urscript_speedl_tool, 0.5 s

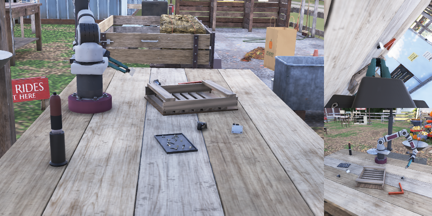R -172 396 1998, 90 41 -13, 42 -77 48, 10. Camera 475, 1 28 96, 100 -2 0

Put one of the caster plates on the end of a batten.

speedl(in_tool([-0.112, 0.030, 0.104, 0.33, -0.60, 1.13]), a=5)
rq_move(234)
